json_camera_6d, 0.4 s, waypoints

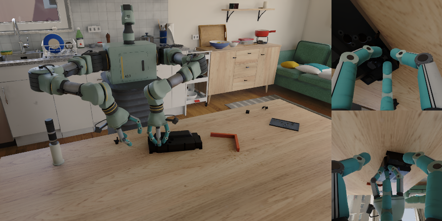R -149 111 1006, 41 73 54, 5 -61 79, 64, tips 0 -40 147, 35 20 147, -35 20 147. L -30 142 1077, 6 94 33, 4 33 -94, 20, tips 0 16 146, 18 -8 146, -17 -8 146. Base. Camera 625, -1 -91 -41
{"right": {"position": [-0.149, 0.111, 1.006], "rotation": [-0.909, 0.301, 0.288, 0.049, -0.608, 0.792], "gripper": 0.064, "thumb": [0.000, -0.040, 0.147], "index": [0.035, 0.020, 0.147], "middle": [-0.035, 0.020, 0.147]}, "left": {"position": [-0.030, 0.142, 1.077], "rotation": [0.997, -0.072, 0.017, 0.040, 0.333, -0.942], "gripper": 0.020, "thumb": [0.000, 0.016, 0.146], "index": [0.018, -0.008, 0.146], "middle": [-0.017, -0.008, 0.146]}, "base": [0.000, 0.000, 0.000]}

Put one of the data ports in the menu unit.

{"right": {"position": [-0.148, 0.110, 1.006], "rotation": [-0.909, 0.302, 0.288, 0.049, -0.608, 0.792], "gripper": 0.064, "thumb": [0.000, -0.040, 0.147], "index": [0.035, 0.020, 0.147], "middle": [-0.035, 0.020, 0.147]}, "left": {"position": [-0.031, 0.106, 1.060], "rotation": [0.997, -0.069, 0.018, 0.040, 0.332, -0.943], "gripper": 0.034, "thumb": [0.000, 0.025, 0.146], "index": [0.022, -0.012, 0.147], "middle": [-0.022, -0.013, 0.147]}, "base": [0.000, 0.000, 0.000]}
